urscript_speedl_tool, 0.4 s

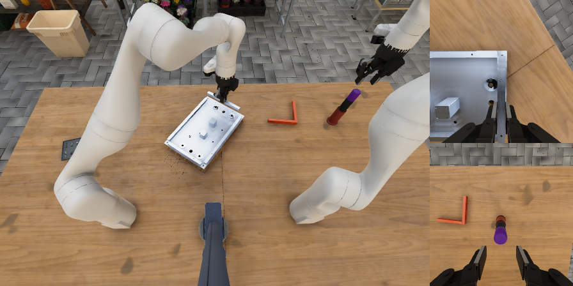R 549 545 569, 0 100 0, 100 0 2, 49. L 38 699 618, -1 100 0, 57 1 82, 10. Camera 808, 0 87 49, 100 0 0

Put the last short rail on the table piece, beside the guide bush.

speedl(in_tool([0.000, 0.000, 0.000, 0.00, 0.00, 0.00]), a=5) # right
rq_move(110) # right
speedl(in_tool([-0.007, 0.002, 0.054, 0.00, 0.00, 0.00]), a=5) # left
rq_move(255) # left
